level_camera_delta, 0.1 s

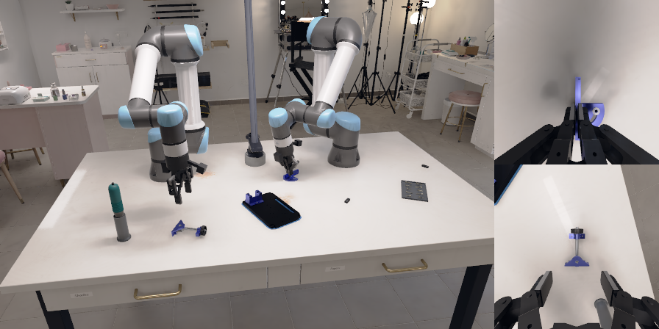R -230 630 1086, 5 100 -2, -28 0 -96, 71. L 166 751 1478, 20 96 17, 65 0 -76, 3. Camera 785, -1 44 90, 100 3 0

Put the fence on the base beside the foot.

R500500500 L500490499500500500497
